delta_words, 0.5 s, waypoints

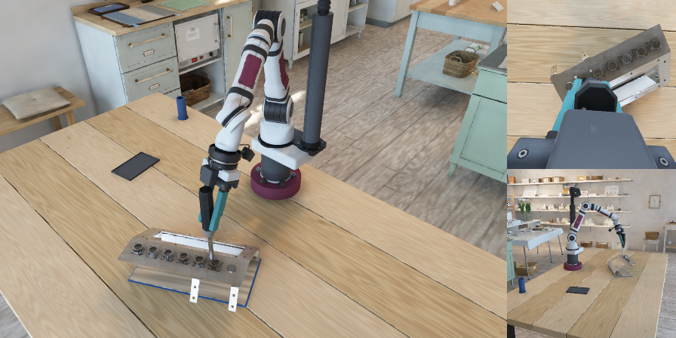R -101 614 647, -25 94 -25, -70 1 72, 28. Camera 850, 0 59 81, 100 0 0

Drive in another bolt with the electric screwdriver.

R down 5 away 1 tipaway 0 close 28
